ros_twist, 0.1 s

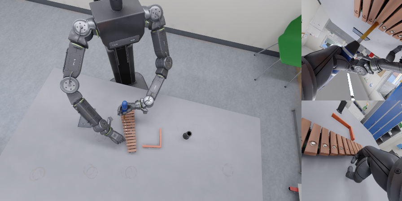R 614 -229 12, 11 9 -99, 78 60 14, 4, tips 15 27 90, 15 51 91, 5 36 62, -8 33 55, -18 33 50. L 501 -175 159, 50 -86 8, 82 51 26, 0, tips 14 -48 101, 18 -60 104, 4 -34 103, -10 -49 102, -23 -48 90. Base. Camera 851 -162 1137, -35 19 -92, 38 92 5

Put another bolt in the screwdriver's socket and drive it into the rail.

right_twist: {linear: {x: 0.000, y: 0.000, z: 0.000}, angular: {x: 0.00, y: 0.00, z: 0.00}}
right_gripper: {position: 0.003}
right_thumb: {thumb_x: 0.000, thumb_y: 0.000, thumb_z: 0.000}
right_index: {index_x: 0.000, index_y: 0.000, index_z: 0.000}
right_middle: {middle_x: 0.000, middle_y: 0.000, middle_z: 0.000}
right_ring: {ring_x: 0.000, ring_y: 0.000, ring_z: 0.000}
right_little: {little_x: 0.000, little_y: 0.000, little_z: 0.000}
left_twist: {linear: {x: -0.055, y: 0.065, z: -0.007}, angular: {x: -0.44, y: -0.43, z: 0.01}}
left_gripper: {position: 0.000}
left_thumb: {thumb_x: 0.000, thumb_y: 0.000, thumb_z: 0.000}
left_index: {index_x: 0.000, index_y: 0.000, index_z: 0.000}
left_middle: {middle_x: 0.000, middle_y: 0.000, middle_z: 0.000}
left_ring: {ring_x: 0.000, ring_y: 0.000, ring_z: 0.000}
left_little: {little_x: 0.000, little_y: 0.000, little_z: 0.000}
cmd_vel: {linear: {x: 0.000, y: 0.000}, angular: {z: 0.00}}
